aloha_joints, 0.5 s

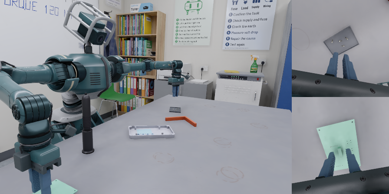R joints 110 76 -121 69 -81 80 -97, 433 -590 45, 0 0 -100, 100 -3 0, 28. L joints 103 78 -97 103 -86 94 0, 411 422 109, 0 0 -100, -42 -91 0, 13. Torso joints 263. Base. Camera 856 -839 379, -46 86 -22, 88 48 2
[1.789, 1.367, -1.698, 1.795, -1.504, 1.642, 0.001, 0.12, 1.913, 1.323, -2.114, 1.206, -1.422, 1.405, -1.691, 0.26, 0.263, 0.000, 0.000, 0.000]

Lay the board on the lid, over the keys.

[1.789, 1.367, -1.698, 1.795, -1.504, 1.642, 0.000, 0.12, 1.881, 1.322, -2.118, 1.200, -1.414, 1.370, -1.697, 0.26, 0.263, 0.000, 0.000, 0.000]
